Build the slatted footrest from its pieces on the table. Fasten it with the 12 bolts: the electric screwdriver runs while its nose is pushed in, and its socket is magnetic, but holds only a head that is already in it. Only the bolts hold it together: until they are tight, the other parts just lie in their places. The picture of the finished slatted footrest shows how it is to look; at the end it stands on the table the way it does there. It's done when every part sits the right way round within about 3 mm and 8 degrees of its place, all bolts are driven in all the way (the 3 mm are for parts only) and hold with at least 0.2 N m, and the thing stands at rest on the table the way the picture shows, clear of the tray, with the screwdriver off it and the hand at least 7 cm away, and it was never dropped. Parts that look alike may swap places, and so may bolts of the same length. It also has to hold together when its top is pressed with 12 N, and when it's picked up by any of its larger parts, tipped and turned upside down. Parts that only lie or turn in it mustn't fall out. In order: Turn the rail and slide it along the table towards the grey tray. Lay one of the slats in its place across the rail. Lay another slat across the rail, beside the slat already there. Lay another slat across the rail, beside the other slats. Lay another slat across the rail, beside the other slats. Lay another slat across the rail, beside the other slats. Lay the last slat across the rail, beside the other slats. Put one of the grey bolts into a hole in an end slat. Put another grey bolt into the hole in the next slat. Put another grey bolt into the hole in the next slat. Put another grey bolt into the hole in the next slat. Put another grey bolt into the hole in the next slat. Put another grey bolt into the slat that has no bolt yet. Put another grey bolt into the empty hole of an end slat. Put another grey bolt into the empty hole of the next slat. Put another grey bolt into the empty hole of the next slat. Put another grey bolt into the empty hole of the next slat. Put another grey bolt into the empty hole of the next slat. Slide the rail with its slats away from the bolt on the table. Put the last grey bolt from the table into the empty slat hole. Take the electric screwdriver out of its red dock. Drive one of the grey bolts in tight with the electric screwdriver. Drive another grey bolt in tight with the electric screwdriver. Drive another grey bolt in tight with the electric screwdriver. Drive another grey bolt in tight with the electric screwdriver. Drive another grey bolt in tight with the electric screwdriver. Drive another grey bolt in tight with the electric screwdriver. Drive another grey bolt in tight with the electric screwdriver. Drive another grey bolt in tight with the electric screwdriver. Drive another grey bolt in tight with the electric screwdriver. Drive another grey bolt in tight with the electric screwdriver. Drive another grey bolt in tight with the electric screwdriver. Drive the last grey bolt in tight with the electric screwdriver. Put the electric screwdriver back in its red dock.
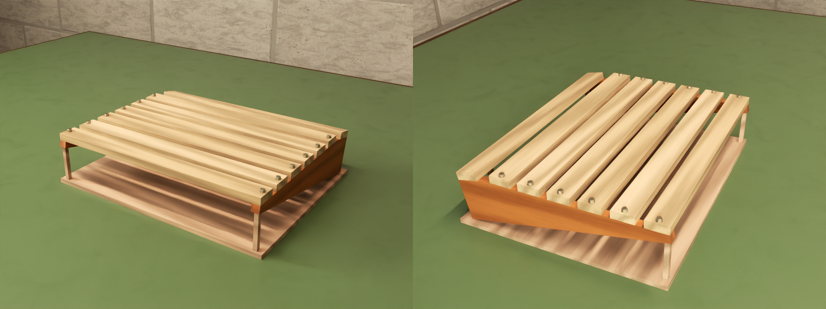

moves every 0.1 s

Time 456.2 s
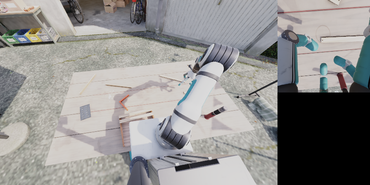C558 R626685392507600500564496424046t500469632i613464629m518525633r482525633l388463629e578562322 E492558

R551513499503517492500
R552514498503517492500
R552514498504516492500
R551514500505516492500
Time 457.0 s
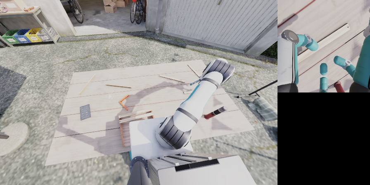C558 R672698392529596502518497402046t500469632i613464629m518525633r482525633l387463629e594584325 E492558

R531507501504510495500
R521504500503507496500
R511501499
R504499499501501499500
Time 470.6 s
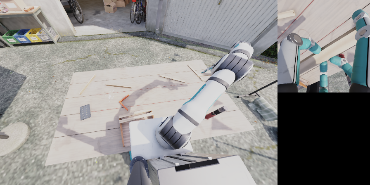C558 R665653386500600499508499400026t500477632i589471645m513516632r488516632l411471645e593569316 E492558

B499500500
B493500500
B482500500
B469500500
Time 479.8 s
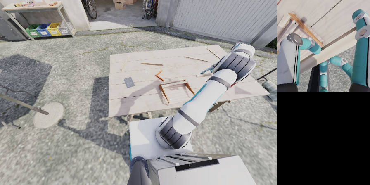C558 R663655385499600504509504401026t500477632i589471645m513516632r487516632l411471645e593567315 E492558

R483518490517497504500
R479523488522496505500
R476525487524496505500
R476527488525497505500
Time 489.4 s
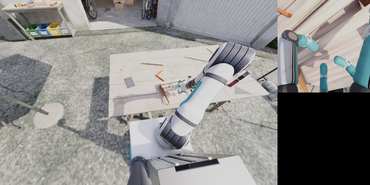C558 R606700383489589544520545413046t500469632i612464629m519525632r482525632l387463629e580556315 E492558

R512483516492500498500
R513484517490500498500l496499497
R515485518489500497500l496499496
R517486519488500497500
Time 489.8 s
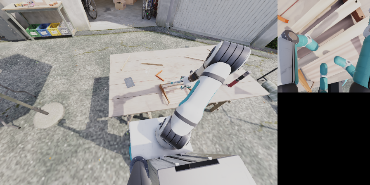C558 R613693391492595530522531407046t500469632i612464629m519525632r482525632l388464630e578557317 E492558

R518485521487500497500l499499499
R522482526484500496500
R524481527483500495500
R520485522486501495500
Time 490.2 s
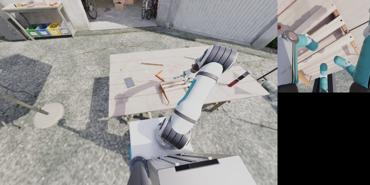C558 R622686400497600508523508403046t500469632i612464629m519525632r482525632l387463629e579566325 E492558

R513489514491501497500
hold
hold
R499499499
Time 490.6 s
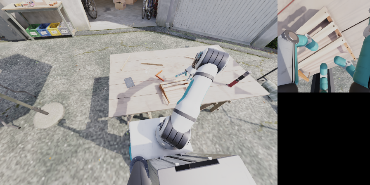C558 R626684404500600499522499402046t500469632i612464629m519525632r482525632l387463629e579571328 E492558

hold
hold
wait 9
R500500498t500501500m498499500r501499500
R502505495500500501500t500500501m499500500
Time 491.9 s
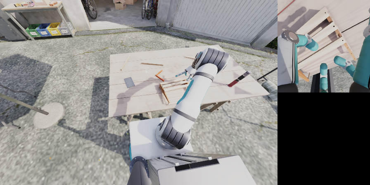C558 R626684404500600500522500402045t500469632i612464629m518525632r482525632l387463629e579571328 E492558

R504513490499499502500t500502499i497501503m498498499r502498499l502501502
R506523484499499504500t500504497i494502505m497496498r503496498l506502505
R507530482499500505500i494502505l507503506
R506532482499500505500t500505498i494502505m497496498r503496498l506502505
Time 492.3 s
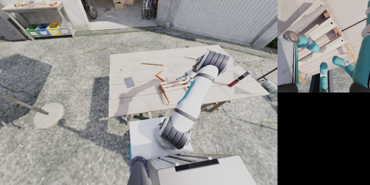C558 R628692399496600498523499403039t500472631i609465633m516522631r484522631l391464632e584575328 E492558

R504530485499499504500t500498503i505498496m501502502r498502502l495498496
R502523489499500503500t500497503m502503502
R502516493
R501510497
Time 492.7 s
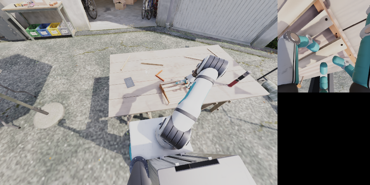C558 R629704394490599497523499403041t500471633i612463630m516523632r483523632l388463630e587581329 E492558

R500505499l499500499
R499501499
hold
hold
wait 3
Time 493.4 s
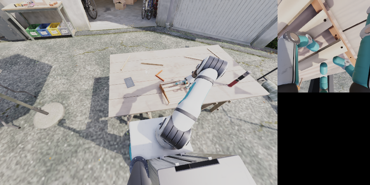C558 R630706394490599497523499403042t500471633i612463630m517523632r483523633l387463629e588582330 E492558

R499501498
R499502497t500504500m499498500r502498500
Rt500507500m497495500r504495500
Rt500510500m495493500r506492500
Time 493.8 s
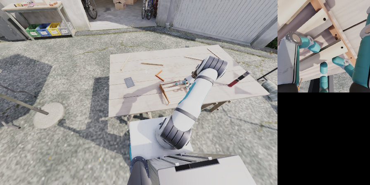C558 R630706393490599497523499403034t500476633i612463630m515521632r485520633l387463629e588582330 E492558

Rt500511500m493491500r507491500
hold
Rt500500497m500500498r500498497l501500501
Rt500502495i497501503m501498496r500497495l505502505
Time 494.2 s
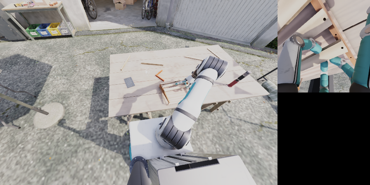C558 R630706393490599497523499403027t500478634i612463630m512518633r488518634l388463630e588582330 E492558

Rt500504494i493502506m500497496r501496495l506502505
Ri493503506m500497498r501496497l506502505
Rt500505497i493502506m499496499r501495498l506502505
Ri494502505l506502505
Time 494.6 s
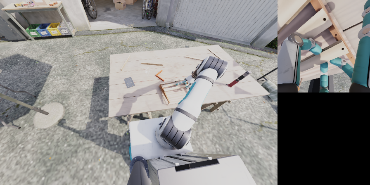C558 R630706393490599497523499403026t500479632i605466636m512517631r488517632l395466636e588582330 E492558

Ri494502505l506502505
R499498499502500501500i496501503l506502504
R499497499505499502500m500496498l503501502
R499497499508499502500
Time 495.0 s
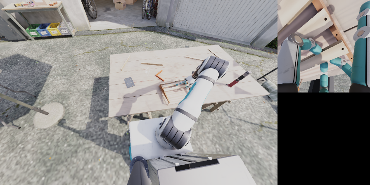C558 R629706394488599501524504403026t500479632i600467640m512517632r488517632l401468641e588581329 E492558

R499497501508499502500l503501501
R499497504506499501500
R498498506503499501500r500495497l503501502
R498499507l505502503
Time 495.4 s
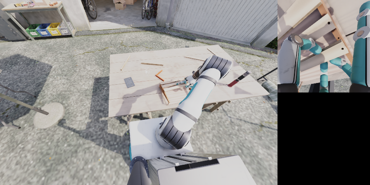C558 R629706396487599508525511404026t500479632i600467640m512517631r488517632l404469642e589579327 E492558

R499499507m500497499l505502503
R499499505l503501501
R498499502500501499500r500494497l502500500
R497499500499501499500m501496499l502500500
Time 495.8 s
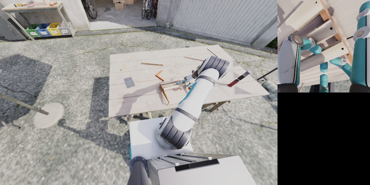C558 R628706398487599508524511404026t500479632i600467640m512517631r488517632l409470644e588581328 E492558

R499498499498501499500l502501501
R501499499498500500500
R500499499499500500500
R499499499
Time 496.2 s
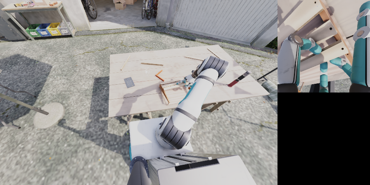C558 R629706398488599506524509403026t500479632i600467640m512517631r488517632l411471645e588582329 E492558

Rr500494497
hold
hold
Rr499494497
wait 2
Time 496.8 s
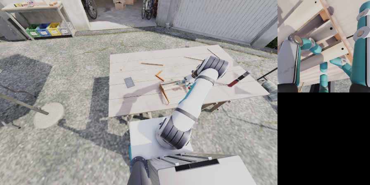C558 R629706398488599506524509403026t500479632i600467640m512517631r488516632l411471645e588581329 E492558

Rm501496499
hold
hold
Rm502496499
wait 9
R500499499
hold
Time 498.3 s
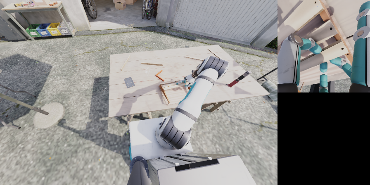C558 R629706398488599506524509403026t500478632i600467640m512516631r488516632l411471645e588582329 E492558

R497499498
hold
R500498499
hold
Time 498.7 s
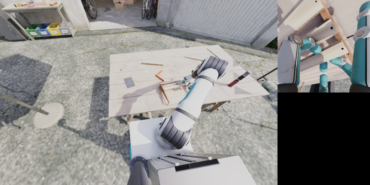C558 R628706398488599506524509403026t500478632i600467640m512516631r488516632l411471645e588581329 E492558

R499499499500501500500
hold
R500498499
Rm502497500
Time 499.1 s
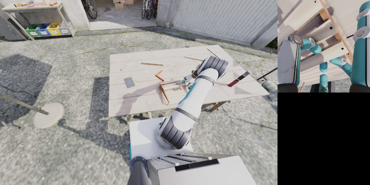C558 R629706398488599506523509403026t500478632i600467640m512516631r488516632l411471645e588581329 E492558

R499499499
hold
R500498500
Rm502496499
